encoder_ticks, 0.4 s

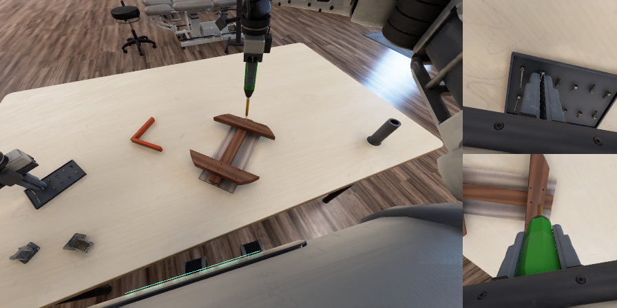R joints 100 29 -101 67 -79 88 -35, 558 -197 220, -1 0 -100, 95 -32 0, 33. L joints 84 56 -120 53 -69 60 31, 476 513 15, 0 0 -100, 62 -78 0, 4. Torso joints 397. Base. Head -15 55. Camera 110 -19 499, 55 -15 -82, -26 -97 0
3188,2383,898,2807,1145,3054,1651,33,3001,2687,679,2649,1258,2732,2396,4,397,0,0,2048,1878,2674

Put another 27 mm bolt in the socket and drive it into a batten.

3188,2384,898,2806,1144,3054,1649,0,2989,2673,686,2616,1270,2738,2377,7,397,0,0,2048,1879,2674
